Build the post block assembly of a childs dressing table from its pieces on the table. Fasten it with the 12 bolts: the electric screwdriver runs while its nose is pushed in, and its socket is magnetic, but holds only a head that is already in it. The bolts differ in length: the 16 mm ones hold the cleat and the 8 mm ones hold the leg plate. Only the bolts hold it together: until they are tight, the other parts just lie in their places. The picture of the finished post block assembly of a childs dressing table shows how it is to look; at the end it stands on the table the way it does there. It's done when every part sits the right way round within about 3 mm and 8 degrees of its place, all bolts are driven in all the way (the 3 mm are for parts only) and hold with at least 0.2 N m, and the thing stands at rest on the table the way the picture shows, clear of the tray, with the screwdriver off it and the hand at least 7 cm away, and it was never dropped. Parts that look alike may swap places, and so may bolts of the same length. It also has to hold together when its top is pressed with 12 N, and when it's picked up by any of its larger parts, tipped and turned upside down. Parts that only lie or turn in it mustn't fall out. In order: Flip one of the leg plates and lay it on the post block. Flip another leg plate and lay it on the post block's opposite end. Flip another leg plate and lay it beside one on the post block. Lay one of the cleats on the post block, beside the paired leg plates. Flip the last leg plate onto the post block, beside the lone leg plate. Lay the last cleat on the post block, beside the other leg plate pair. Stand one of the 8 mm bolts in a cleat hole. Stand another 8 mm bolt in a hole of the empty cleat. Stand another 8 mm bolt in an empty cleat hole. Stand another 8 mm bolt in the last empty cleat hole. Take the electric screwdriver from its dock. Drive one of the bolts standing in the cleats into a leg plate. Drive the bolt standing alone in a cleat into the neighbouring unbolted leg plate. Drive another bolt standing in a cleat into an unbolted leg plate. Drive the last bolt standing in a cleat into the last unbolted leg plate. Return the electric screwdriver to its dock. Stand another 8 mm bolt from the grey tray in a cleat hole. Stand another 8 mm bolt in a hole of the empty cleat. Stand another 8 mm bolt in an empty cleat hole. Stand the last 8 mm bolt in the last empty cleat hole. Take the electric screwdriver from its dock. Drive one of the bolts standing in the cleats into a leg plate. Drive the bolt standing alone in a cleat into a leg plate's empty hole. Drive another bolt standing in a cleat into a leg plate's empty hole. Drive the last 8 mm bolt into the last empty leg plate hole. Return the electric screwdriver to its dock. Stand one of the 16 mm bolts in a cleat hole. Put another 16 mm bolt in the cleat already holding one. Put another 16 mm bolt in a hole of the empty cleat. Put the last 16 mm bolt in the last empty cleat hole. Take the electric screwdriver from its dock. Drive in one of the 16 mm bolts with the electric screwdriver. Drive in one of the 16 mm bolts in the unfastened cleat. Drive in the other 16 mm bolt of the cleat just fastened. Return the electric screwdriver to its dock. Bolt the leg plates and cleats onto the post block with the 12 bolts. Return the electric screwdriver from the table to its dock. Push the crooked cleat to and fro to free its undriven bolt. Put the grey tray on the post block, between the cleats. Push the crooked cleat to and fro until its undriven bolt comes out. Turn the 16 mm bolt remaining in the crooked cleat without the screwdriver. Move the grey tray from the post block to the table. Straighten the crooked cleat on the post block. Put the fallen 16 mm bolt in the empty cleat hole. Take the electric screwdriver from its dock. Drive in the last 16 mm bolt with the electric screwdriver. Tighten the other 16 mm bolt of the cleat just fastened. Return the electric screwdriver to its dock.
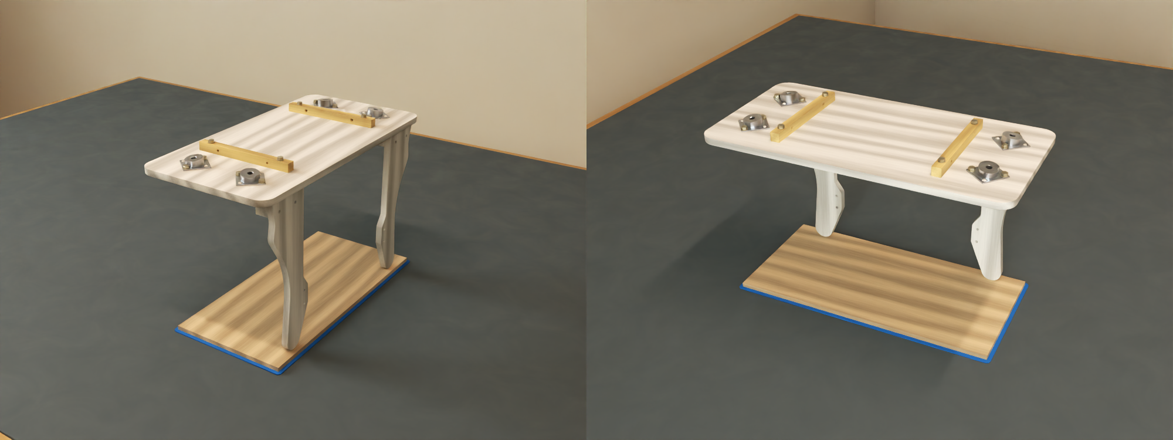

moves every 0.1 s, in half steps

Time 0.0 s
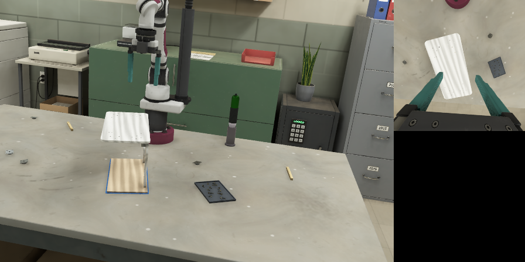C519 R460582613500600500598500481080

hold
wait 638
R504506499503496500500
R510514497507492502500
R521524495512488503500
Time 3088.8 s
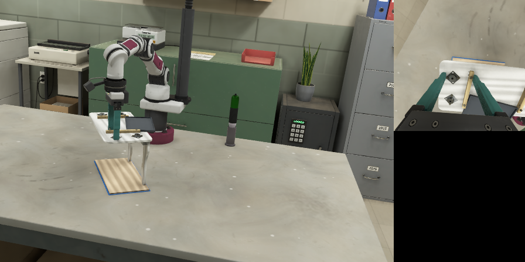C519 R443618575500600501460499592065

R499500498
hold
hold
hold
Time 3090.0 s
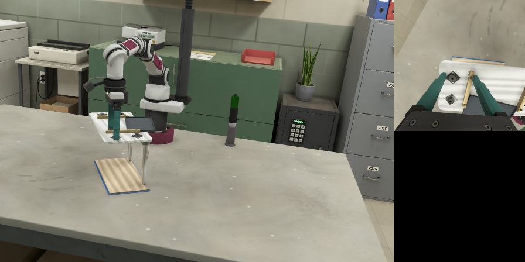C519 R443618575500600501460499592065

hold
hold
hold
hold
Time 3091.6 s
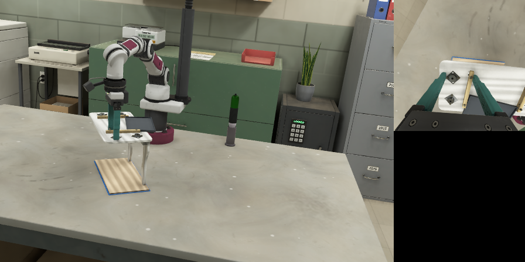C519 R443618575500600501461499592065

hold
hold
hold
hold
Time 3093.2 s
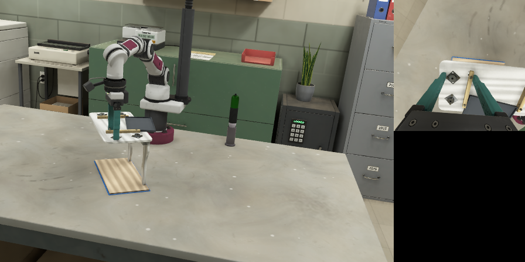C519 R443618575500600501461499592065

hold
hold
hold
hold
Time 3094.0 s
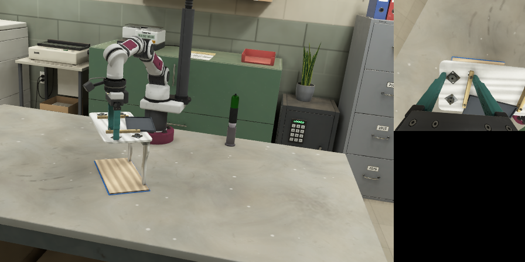C519 R443618575500600501461499592065

hold
hold
hold
hold
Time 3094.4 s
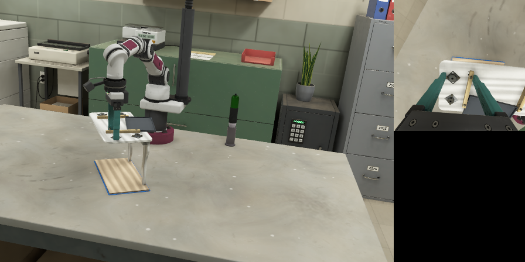C519 R443618575500600501461499592065

hold
hold
hold
hold
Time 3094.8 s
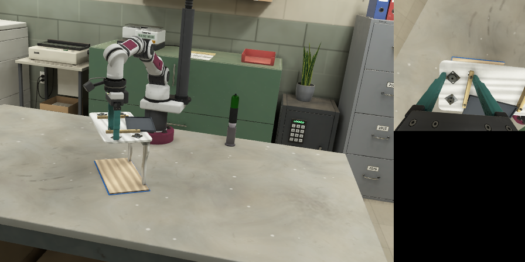C519 R443618575500600501461499592065

hold
hold
hold
hold
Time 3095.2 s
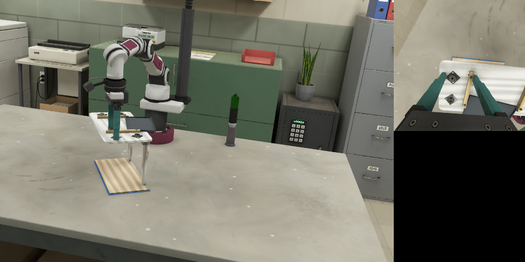C519 R443618575500600501461499592065

hold
hold
hold
hold
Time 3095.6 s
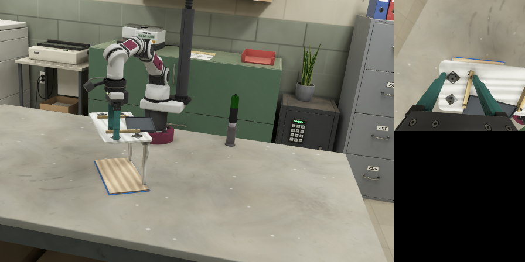C519 R443618575500600501461499592065

hold
hold
hold
hold
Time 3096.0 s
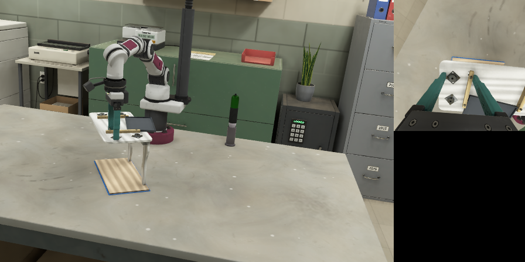C519 R443618575500600501461499592065

hold
hold
hold
hold
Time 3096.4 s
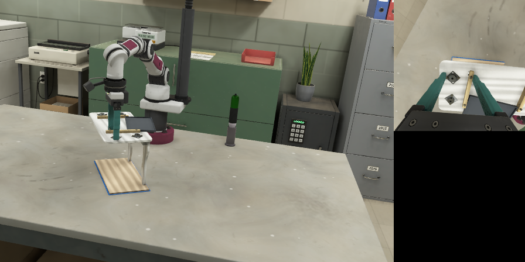C519 R443618575500600501461499592065

hold
hold
hold
hold
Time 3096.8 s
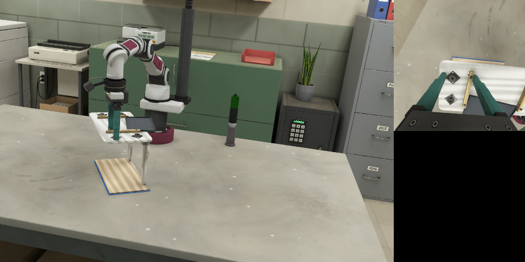C519 R443618575500600501461499592065

hold
hold
hold
hold
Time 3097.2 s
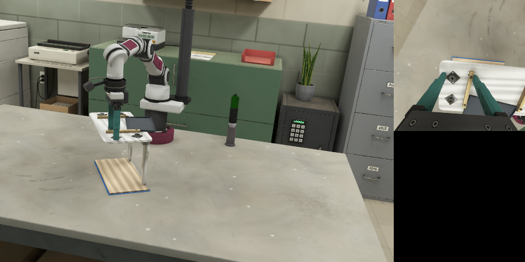C519 R443618575500600501461499592065

hold
hold
hold
hold
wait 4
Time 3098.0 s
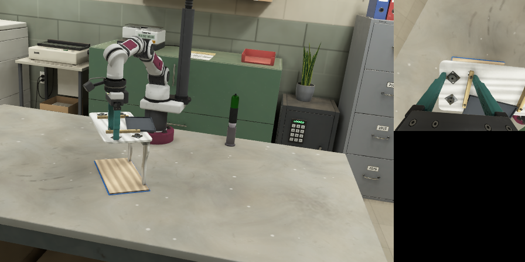C519 R443618575500600501461499592065

hold
hold
hold
hold
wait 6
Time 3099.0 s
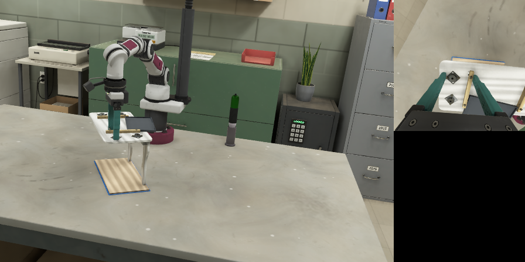C519 R443618575500600501461499592065

hold
hold
hold
hold
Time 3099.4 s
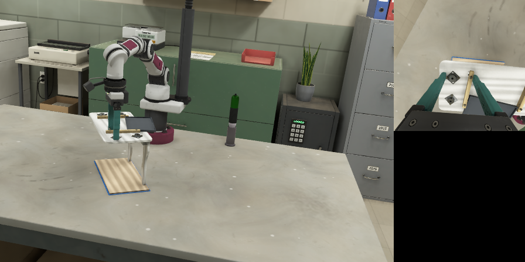C519 R443618575500600501461499592065

hold
hold
hold
hold
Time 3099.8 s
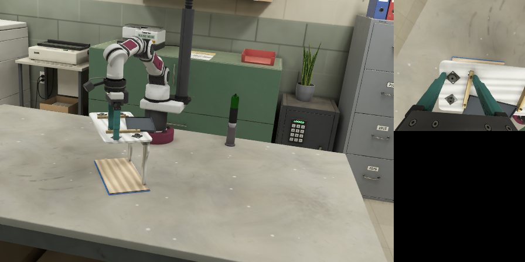C519 R443618575500600501461499592065

hold
hold
hold
hold
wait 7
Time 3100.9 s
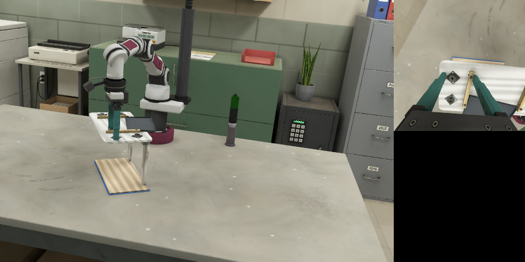C519 R443618575500600501461499592065

hold
hold
hold
hold
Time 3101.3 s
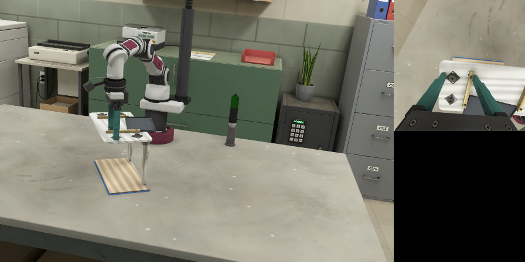C519 R443618575500600501461499592065

hold
hold
hold
hold
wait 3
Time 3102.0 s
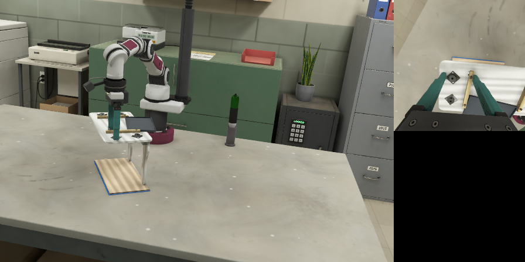C519 R443618575500600501461499592065

hold
hold
hold
hold
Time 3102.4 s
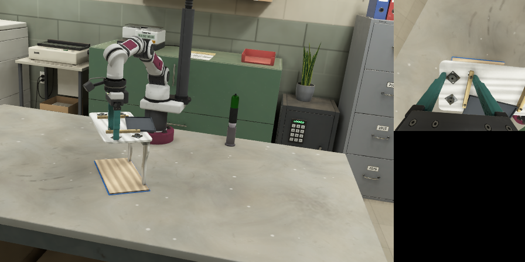C519 R443618575500600501461499592065

hold
hold
hold
hold
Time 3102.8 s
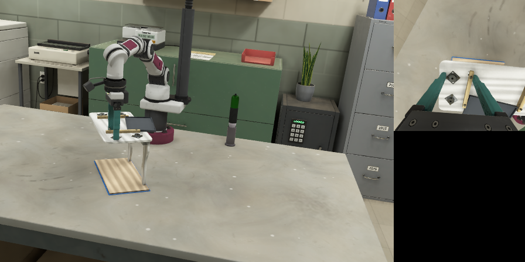C519 R443618575500600501461499592065

hold
hold
hold
hold
